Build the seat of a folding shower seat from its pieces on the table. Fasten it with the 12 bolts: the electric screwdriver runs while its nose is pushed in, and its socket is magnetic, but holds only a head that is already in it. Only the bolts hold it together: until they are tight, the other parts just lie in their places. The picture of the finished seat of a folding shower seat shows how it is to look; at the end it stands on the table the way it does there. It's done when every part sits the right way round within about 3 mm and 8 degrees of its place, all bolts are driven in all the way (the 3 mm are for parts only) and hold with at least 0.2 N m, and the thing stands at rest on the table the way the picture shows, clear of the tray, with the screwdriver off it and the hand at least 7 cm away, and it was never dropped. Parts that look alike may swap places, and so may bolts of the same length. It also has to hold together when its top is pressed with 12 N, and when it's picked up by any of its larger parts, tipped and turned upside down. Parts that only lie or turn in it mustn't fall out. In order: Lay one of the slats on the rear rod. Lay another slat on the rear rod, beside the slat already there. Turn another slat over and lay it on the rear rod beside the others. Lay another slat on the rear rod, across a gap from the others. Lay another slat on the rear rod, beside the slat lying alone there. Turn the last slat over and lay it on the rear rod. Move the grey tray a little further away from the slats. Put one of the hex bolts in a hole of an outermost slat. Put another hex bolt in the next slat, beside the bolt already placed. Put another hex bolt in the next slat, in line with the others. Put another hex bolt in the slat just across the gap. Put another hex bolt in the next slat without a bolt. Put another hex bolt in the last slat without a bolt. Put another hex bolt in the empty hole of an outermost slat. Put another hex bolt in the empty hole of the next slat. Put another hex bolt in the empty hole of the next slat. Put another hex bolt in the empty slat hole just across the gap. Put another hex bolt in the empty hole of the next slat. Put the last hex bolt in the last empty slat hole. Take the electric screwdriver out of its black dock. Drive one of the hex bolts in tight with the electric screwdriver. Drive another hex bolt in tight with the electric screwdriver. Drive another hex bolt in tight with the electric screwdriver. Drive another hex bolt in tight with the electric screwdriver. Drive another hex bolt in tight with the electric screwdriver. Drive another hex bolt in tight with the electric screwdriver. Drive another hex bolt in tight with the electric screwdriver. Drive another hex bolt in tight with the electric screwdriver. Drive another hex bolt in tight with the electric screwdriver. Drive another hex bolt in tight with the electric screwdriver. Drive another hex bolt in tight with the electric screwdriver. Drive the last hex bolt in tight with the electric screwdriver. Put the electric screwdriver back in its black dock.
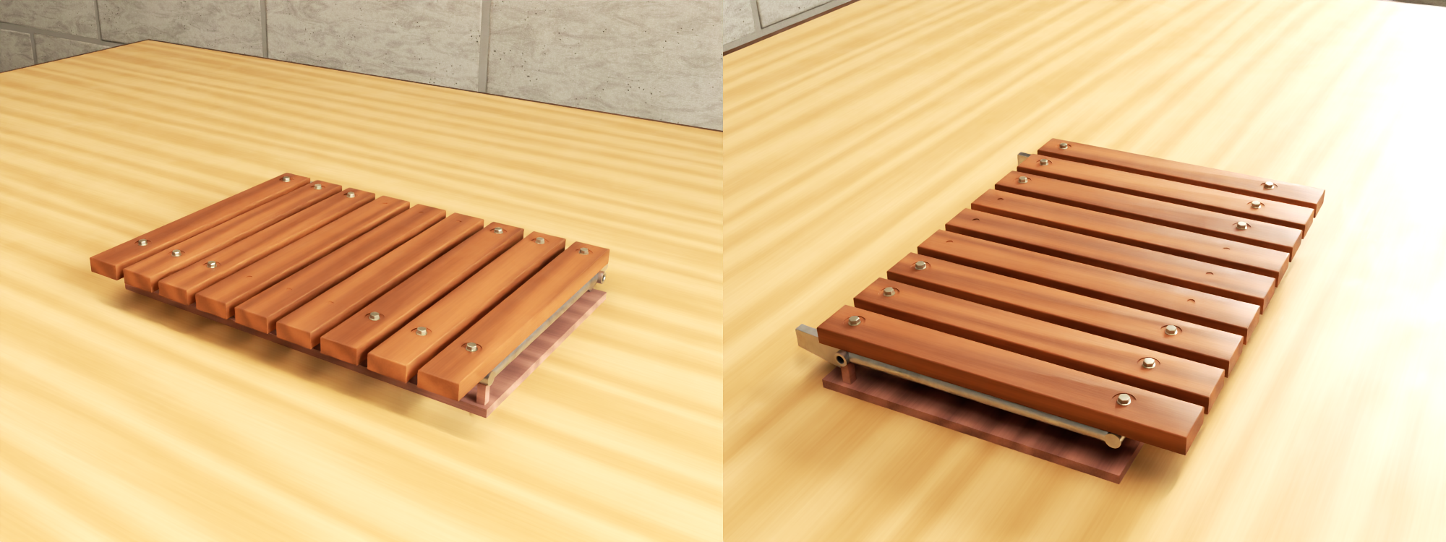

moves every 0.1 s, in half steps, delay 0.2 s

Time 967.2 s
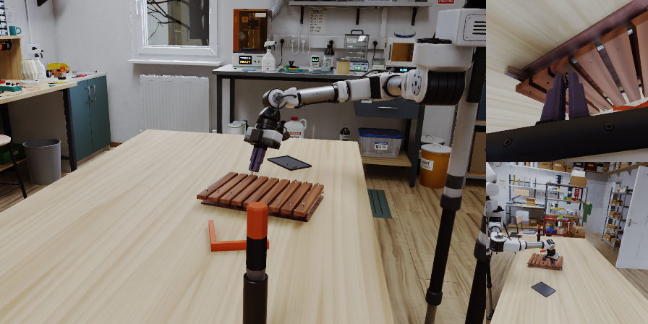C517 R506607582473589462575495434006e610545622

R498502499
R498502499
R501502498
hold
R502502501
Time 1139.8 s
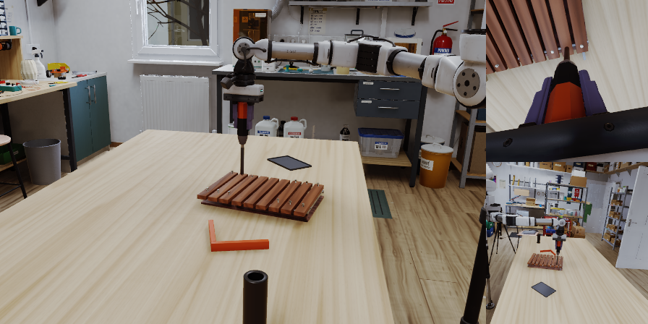C517 R497573584499600500407500537030e587519572

hold
hold
hold
hold
R501508498
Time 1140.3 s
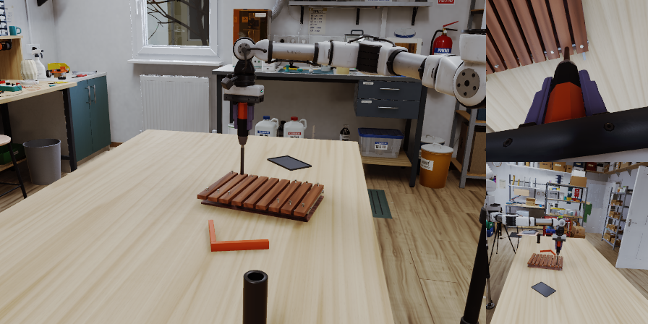C517 R497574584499600500407500537030e587519572

hold
R500508500
hold
hold
R500508500
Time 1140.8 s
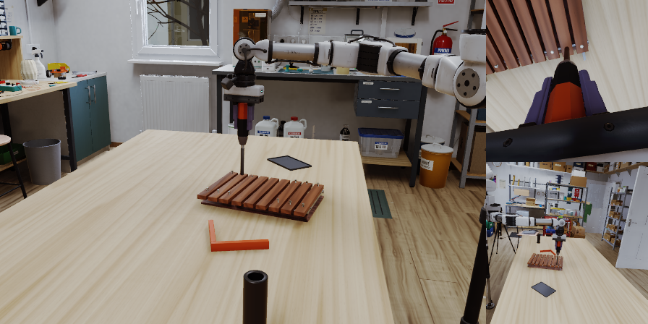C517 R497574584499600500407500537030e587519572

hold
hold
hold
hold
hold
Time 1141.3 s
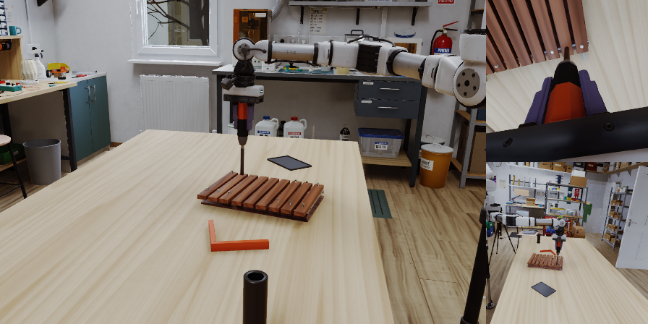C517 R497574584500600500407500537030e587519572

hold
R500508500
R502506501
R502506501500502500500
hold
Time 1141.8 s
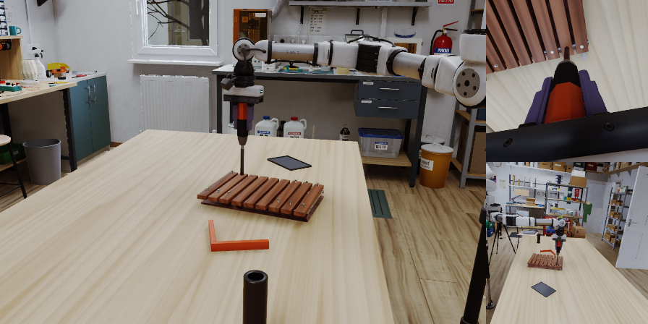C517 R497574584500600500407500537030e587519572

hold
hold
hold
hold
hold
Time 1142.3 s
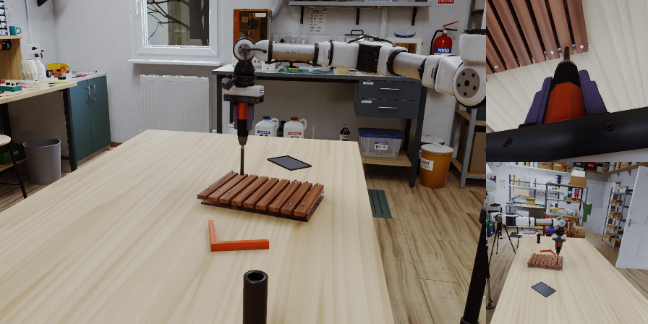C517 R497574584499600500407500538030e587519572

hold
hold
hold
hold
hold
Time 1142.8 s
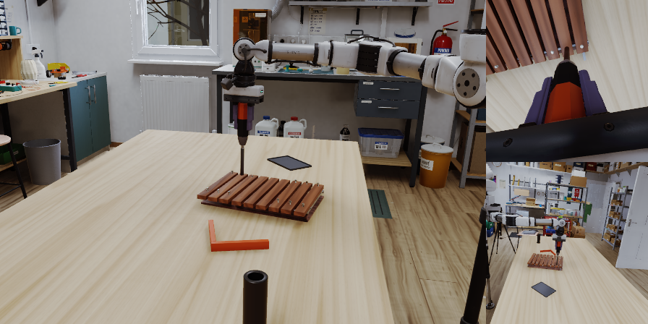C517 R497574584499600500407500538030e587519572

hold
hold
hold
hold
hold
